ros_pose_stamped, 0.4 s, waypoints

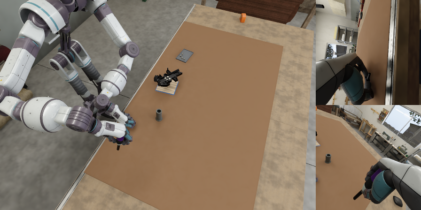R 719 -559 1093, 1 0 -100, 91 42 1, 25, tips 22 37 152, 33 82 154, 9 83 153. L 600 -264 766, 43 56 -71, -83 55 -7, 9, tips 24 -38 132, 26 -79 135, 8 -54 93. Base. Camera 1093 -921 2033, -25 54 -80, 91 42 0
right_pose: {position: {x: 0.7188, y: -0.5587, z: 1.0930}, orientation: {x: 0.536, y: 0.844, z: 0.003, w: 0.002}}
right_gripper: {position: 0.0251}
right_thumb: {thumb_x: 0.0215, thumb_y: 0.0372, thumb_z: 0.1519}
right_index: {index_x: 0.0330, index_y: 0.0824, index_z: 0.1535}
right_middle: {middle_x: 0.0091, middle_y: 0.0830, middle_z: 0.1534}
left_pose: {position: {x: 0.5996, y: -0.2636, z: 0.7657}, orientation: {x: -0.449, y: 0.807, z: 0.150, w: 0.352}}
left_gripper: {position: 0.0086}
left_thumb: {thumb_x: 0.0238, thumb_y: -0.0377, thumb_z: 0.1322}
left_index: {index_x: 0.0263, index_y: -0.0793, index_z: 0.1353}
left_middle: {middle_x: 0.0080, middle_y: -0.0542, middle_z: 0.0929}
base: {forward: 0.0000, left: 0.0000, turn_left: 0.000}

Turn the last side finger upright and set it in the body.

right_pose: {position: {x: 0.7189, y: -0.5584, z: 1.0939}, orientation: {x: 0.536, y: 0.844, z: 0.003, w: 0.002}}
right_gripper: {position: 0.0099}
right_thumb: {thumb_x: 0.0228, thumb_y: 0.0593, thumb_z: 0.1448}
right_index: {index_x: 0.0311, index_y: 0.0723, index_z: 0.1506}
right_middle: {middle_x: 0.0084, middle_y: 0.0704, middle_z: 0.1484}
left_pose: {position: {x: 0.6014, y: -0.2612, z: 0.7629}, orientation: {x: -0.449, y: 0.807, z: 0.150, w: 0.352}}
left_gripper: {position: 0.0043}
left_thumb: {thumb_x: 0.0237, thumb_y: -0.0418, thumb_z: 0.1330}
left_index: {index_x: 0.0264, index_y: -0.0751, index_z: 0.1350}
left_middle: {middle_x: 0.0080, middle_y: -0.0542, middle_z: 0.0931}
base: {forward: 0.0000, left: 0.0002, turn_left: 0.000}
